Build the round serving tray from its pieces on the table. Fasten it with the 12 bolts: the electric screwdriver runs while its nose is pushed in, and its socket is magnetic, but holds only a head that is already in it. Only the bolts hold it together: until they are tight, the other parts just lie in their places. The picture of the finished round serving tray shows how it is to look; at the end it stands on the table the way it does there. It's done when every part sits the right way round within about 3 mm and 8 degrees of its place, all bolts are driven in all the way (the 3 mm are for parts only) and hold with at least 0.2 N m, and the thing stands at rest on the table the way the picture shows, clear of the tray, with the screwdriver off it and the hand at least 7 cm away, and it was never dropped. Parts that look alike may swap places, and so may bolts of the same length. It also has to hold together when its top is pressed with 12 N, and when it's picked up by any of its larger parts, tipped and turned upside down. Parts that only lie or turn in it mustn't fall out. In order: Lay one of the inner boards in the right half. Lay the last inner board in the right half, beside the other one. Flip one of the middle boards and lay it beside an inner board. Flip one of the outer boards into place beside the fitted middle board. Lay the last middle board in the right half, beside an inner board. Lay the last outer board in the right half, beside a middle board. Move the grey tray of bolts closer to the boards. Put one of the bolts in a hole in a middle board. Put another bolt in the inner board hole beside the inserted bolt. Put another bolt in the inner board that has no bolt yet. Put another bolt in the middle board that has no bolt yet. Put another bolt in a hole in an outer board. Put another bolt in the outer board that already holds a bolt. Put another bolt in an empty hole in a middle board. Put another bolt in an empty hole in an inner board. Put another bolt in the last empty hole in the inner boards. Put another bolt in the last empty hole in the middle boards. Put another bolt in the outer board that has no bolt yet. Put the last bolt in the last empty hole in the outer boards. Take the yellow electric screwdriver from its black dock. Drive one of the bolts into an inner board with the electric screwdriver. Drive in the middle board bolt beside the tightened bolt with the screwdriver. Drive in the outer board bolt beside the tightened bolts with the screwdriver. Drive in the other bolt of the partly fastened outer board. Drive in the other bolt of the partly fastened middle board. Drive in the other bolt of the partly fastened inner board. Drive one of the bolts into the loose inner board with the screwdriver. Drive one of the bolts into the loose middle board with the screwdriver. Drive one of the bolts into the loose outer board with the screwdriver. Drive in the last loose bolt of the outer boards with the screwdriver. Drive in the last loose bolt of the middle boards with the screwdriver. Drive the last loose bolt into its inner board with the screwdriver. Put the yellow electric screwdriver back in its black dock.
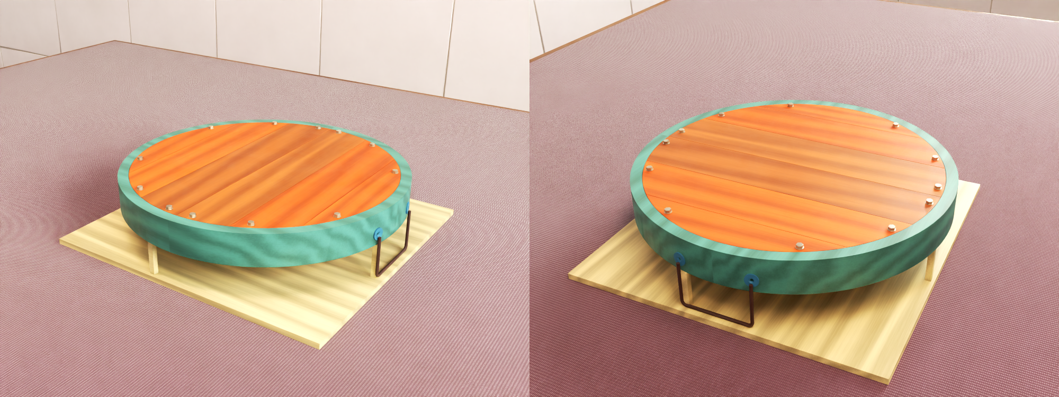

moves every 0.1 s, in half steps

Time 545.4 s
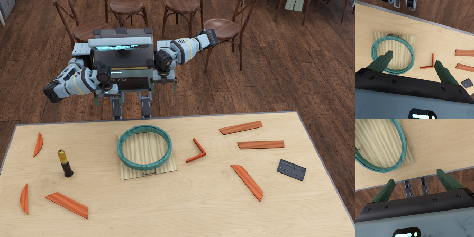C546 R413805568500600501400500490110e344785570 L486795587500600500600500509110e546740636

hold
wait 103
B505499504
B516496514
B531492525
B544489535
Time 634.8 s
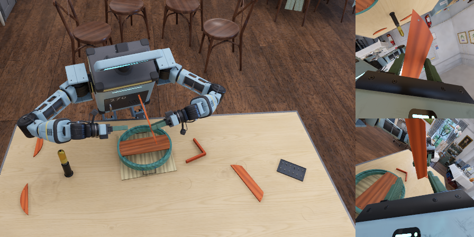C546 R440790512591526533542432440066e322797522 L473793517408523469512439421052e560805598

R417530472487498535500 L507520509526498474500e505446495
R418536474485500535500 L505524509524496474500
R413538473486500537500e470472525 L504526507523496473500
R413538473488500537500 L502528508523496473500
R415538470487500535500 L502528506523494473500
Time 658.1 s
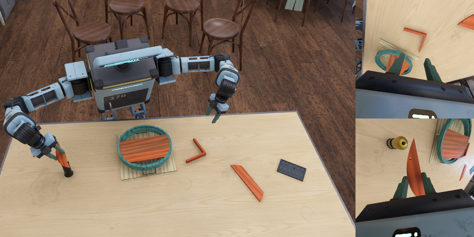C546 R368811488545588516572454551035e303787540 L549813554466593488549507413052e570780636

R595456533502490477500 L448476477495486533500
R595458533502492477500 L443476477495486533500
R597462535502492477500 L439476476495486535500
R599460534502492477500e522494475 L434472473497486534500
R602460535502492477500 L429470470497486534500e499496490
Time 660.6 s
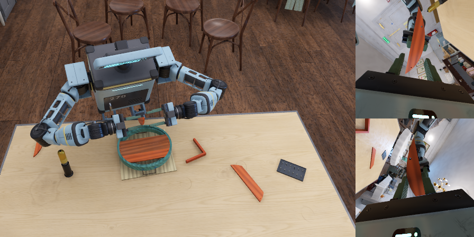C546 R461786521595501532478429567035e337810517 L469781520406500465524571434052e562801601

hold
hold
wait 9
L493500496e495510491
L481500491499500502500
L474500489499502502500e485518475
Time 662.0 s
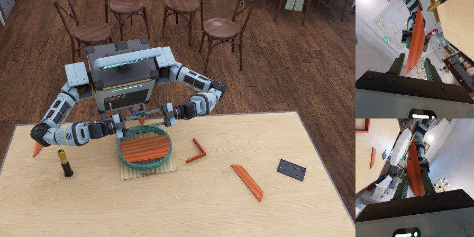C546 R461786521595501532478429567035e338810517 L467781519406499465524571433052e561803599

L474498491
L479502493e489512482
L484502494
L489502497
hold
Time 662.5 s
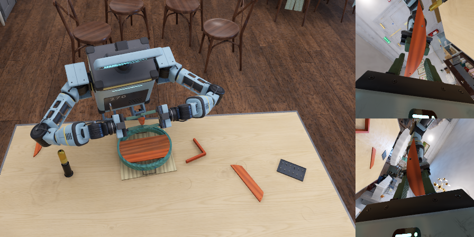C546 R461786521595501532478429567035e338810517 L462781517406499466523570433052e558805594

L500500500
hold
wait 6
L500500500500500500473
hold
hold
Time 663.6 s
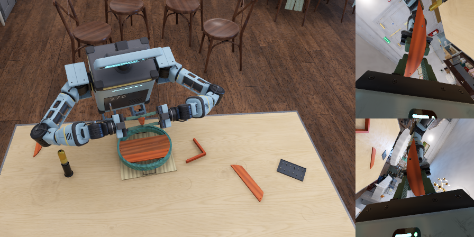C546 R461786521595501532478429567035e338810517 L462781517406499466523570433036e558805594

hold
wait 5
R500500500500500500514
hold
hold
hold
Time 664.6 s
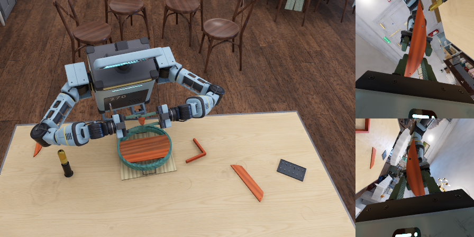C546 R461786521595501532478429567049e338810517 L462781517406499466523570433035e558805594

hold
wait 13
R491500496 L507500504
R468502488 L528502511499500496500e508508521
R447508482500500506500 L537504514499500490500
R441514482502500520500 L528510511498502478500e510488512
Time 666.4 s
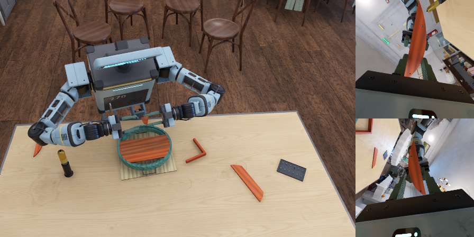C546 R455787519595503532480429567049e332810520 L467782518406502466526569433035e559805598

R438518480504500530500 L518516505495504468500
R437518476504502534500 L511520501496506464500
R434520473504504536500 L506522498496506464500
R431524476504504536500 L503526497496506464500
R427526477504504534500 L501528498496508464500
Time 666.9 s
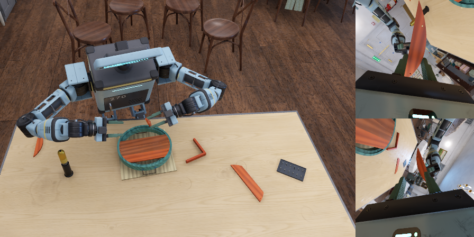C546 R437792513590531530505423564049e320799525 L470788519410531470543555428035e560797596

R427528477502504535500 L501530496496510464500
R426530475502506535500 L498532494496510464500
R428530475502508535500 L496536495496510466500e487466477
R428530473502508535500 L495538497498512465500
R428528473502508535500 L495538495498512465500
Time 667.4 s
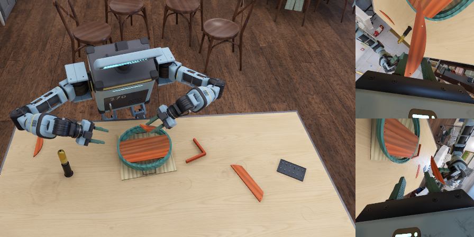C546 R416800506577558526534428561049e312793530 L470797518422559478550536421035e556789589

R432526474502510535500e487478512 L494538493498512465500
R433526476500510535500 L494540493498514465500
R436524479500510535500 L494540493499516467500
R438526480499512534500 L495544495501516466500
R442524479497512534500 L494544493501516466500
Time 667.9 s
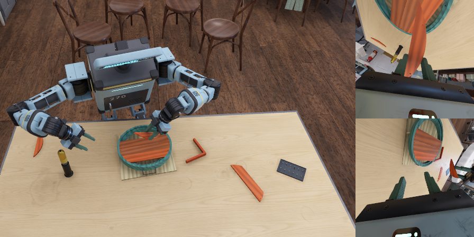C546 R398807500557580519561443555049e309789533 L468808516443581486548519414035e549783580

R448522479497514534500 L491544492501516468500
R455520482497514532500 L493546491503516468500
R458518483495514533500 L494548493503518468500
R463516486495514533500 L495548495503518468500e457484467
R470512488494514531500 L493550496506518469500
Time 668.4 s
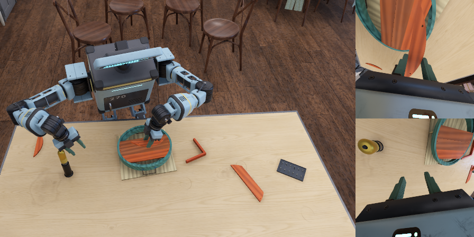C546 R385813495531594511582468547049e310787532 L466821514468595497537509407035e538779570

R476510490494514531500 L490552495508518469500
R485508492494512529500 L488558495508518469500
R490504495495510524500 L490558495507518473500
R493504498493510521500 L494562493505514480500
R498502499494510516500 L496564495504508486500e470518484
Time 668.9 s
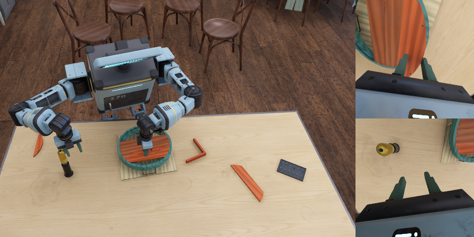C546 R381814493508600503592492538049e314785529 L464837513494600506523508403035e524782561

R499500498496508514500 L498564499502504493500
R498500499497504511500 L498560501
R500500500498502507500 L501552502
R500500500 L500540500
L500530500
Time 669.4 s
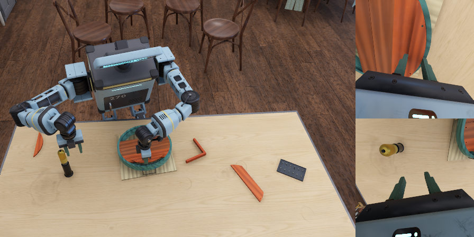C546 R381814493499600500594501534049e316784527 L464852512497600507522508403035e522789560

L498520501
hold
L500502500
hold
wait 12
L502502499498500501500
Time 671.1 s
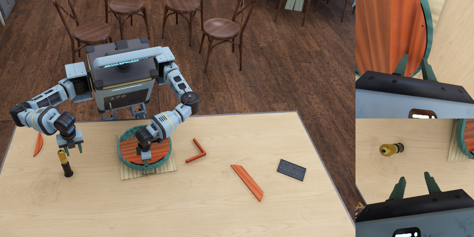C546 R380814493499600500594501534049e316784527 L463855512497600507522508403035e522790560

hold
L502504499
L499506498
L498506499
L498504499
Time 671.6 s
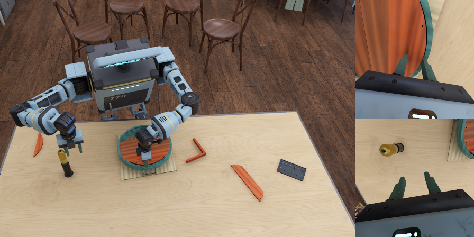C546 R380814493499600500594501534049e316784527 L463856512497600507522507403035e522791560

L501502498
L503502495
hold
L503502495
L500502494498500499500
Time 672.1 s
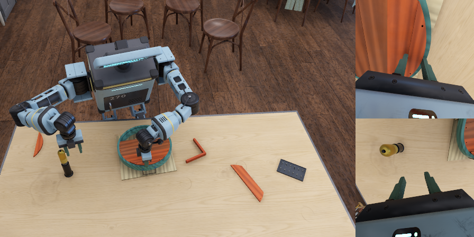C546 R380814493499600500594501534049e316784527 L464856512497600507522507403035e522791560

L499502496493500498500
L499502496491500498500e507490502
Re499496502 L501502498491500498500
R500500500 L499504498491500498500e507494502
Re499496502 L499504498491500498500
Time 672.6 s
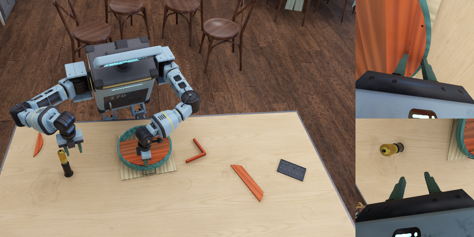C546 R380815493499600500594501534049e316784527 L464857511499600499522499402035e523788560

Le504506501
Re497492503
hold
hold
hold
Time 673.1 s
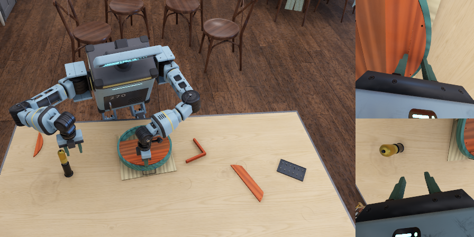C546 R380815493499600500594501534049e316784527 L464857511499600498522498402035e523788560

hold
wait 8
L500502500501500498500
L501496502505500495500
L501492502510502493500
L499492504516502498500
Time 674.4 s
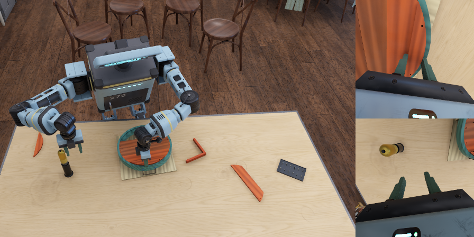C546 R381815493499600500594501534049e316784527 L464856512502600502521501402035e521788559

L498496507517500501500
L499502504
L500504500
L499506498
L499506498
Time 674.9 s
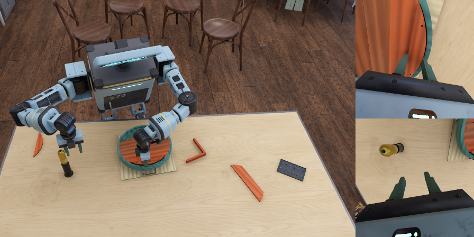C546 R381814493499600500594501534049e316784527 L464856512502600509521509403035e519789558

hold
L501504496
hold
L502506493
L500506492498500499500
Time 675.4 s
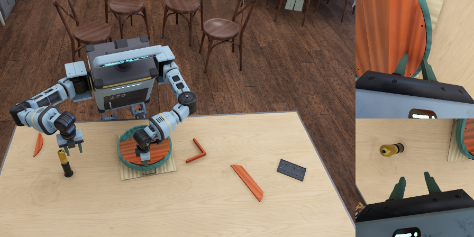C546 R380814493499600500594501534049e316784527 L464856512502600509521509403035e518789558

L500506492493500498500
L500506494491500498500
L501506498491500498500
L502504499491500498500
L502504499494500500500
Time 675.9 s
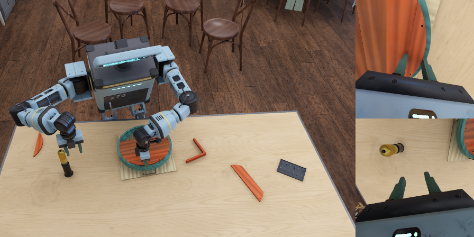C546 R380815493499600500594501534049e316784527 L463857511503600501521500402035e520788559

hold
hold
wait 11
L500502500500500500514
L500502500500500500509
hold
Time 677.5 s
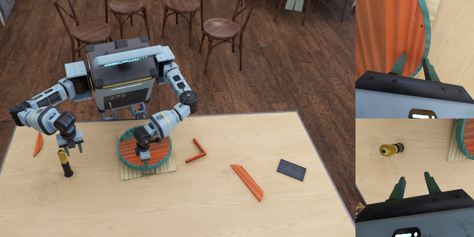C546 R381814493499600500594501534049e316784527 L464857511503600500521500402044e521788559

hold
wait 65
L500492500
L502468499
L502446499e501466502
L502438499
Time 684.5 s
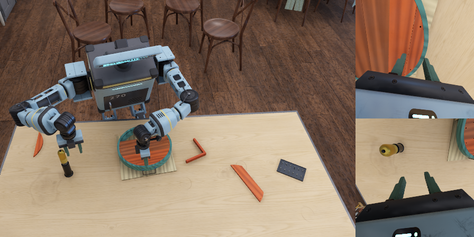C546 R381814493499600500594501534049e316783527 L464850511503600501521500402044e521785560

L500440500
L500446500
L500452500
L502462499
L502474499
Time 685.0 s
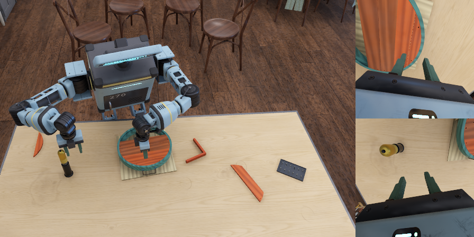C546 R380815493499600500594501534049e316783527 L464836511503600500521500402044e521778560

L500488500
hold
hold
hold
B500501499
B499504493
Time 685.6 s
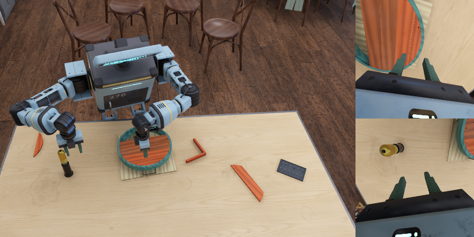C546 R380815493499600500594501534049e316783527 L464835511503600501520500402044e521777560

B497508485
B496513475
B495518467
B494523459
B494527452
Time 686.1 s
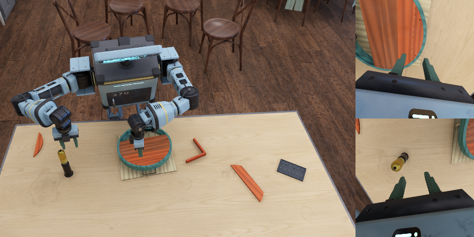C546 R372815504500600500597500523049e313783544 L457835512503600500509500400044e520777555

B493530446
B492532441
B492534437
B492536434
B491537433
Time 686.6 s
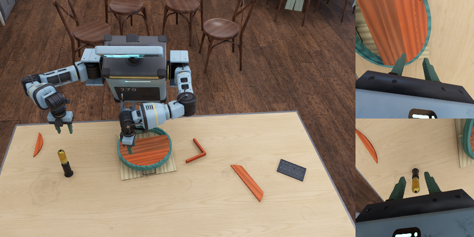C546 R360815529500600500600500499049e312783580 L445835517503600500485500401044e517777544

B491537433
B492537433
B492535436
B492533440
B493531444
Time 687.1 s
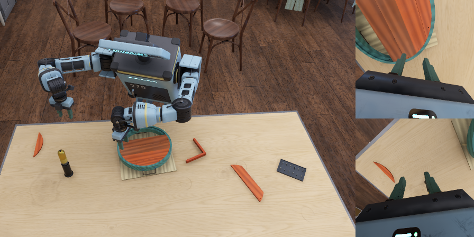C546 R355814557499600500597501475049e321783619 L434835524503600499461500408044e510777533

B493528449
B494524456
B495519463
B496515471
B497511480
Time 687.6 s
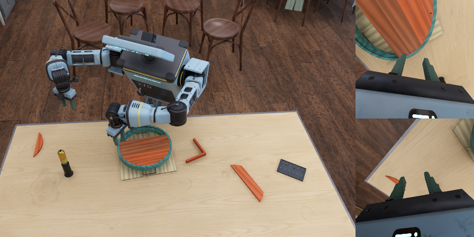C546 R355814574499600500592501461049e331783642 L428835530503600498448500415044e504777526

B498506490
hold
hold
hold
hold
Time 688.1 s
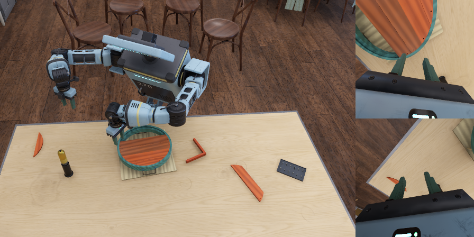C546 R355815575500600500592501460049e333783644 L428835530503600498447500415044e504777526

hold
hold
hold
hold
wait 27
L508494498
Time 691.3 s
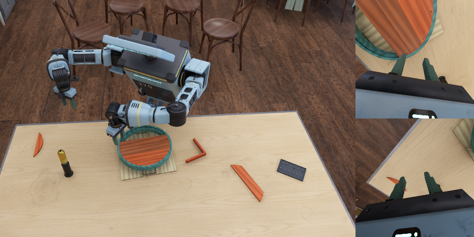C546 R355815575500600500592501460049e333783644 L428835530503600498447500415044e504777526

L526482495500504500500
L553480489500506500500
L582494483500510500500
L598508478502512499525e599502482
L601512475502510499500
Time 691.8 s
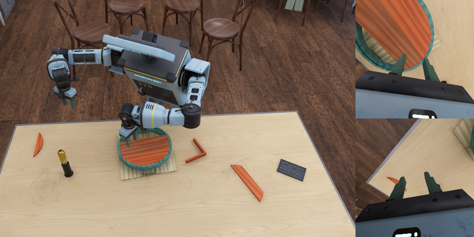C546 R355814575500600500592501460049e333783645 L448833526502600498441500420044e521776522

L600514478502510499500
L600516480502510499500
L600516478500508500500e600508509
L599520476500508500500
L599522474502508499500
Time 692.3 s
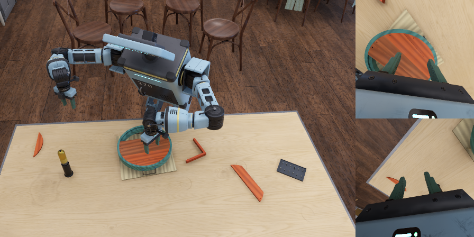C546 R355815575500600500592500460049e333782645 L475838520501600499434500425069e549779523

L599520474502506499500
L599516476500506500500
L598518480499508498500e586506538
L598520480499508498500
L598516478500506500500
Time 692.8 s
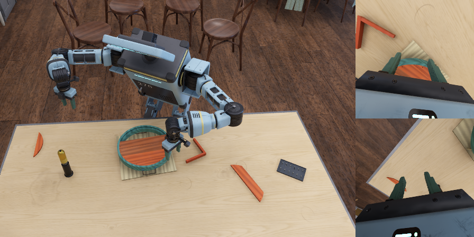C546 R355815575500600500592501460049e333783645 L503843513501600499429500430069e574783533

L599516476502506499500
L599520476502508499500
L599522476500508500500
L597522476500506500500
L595522477499506498500
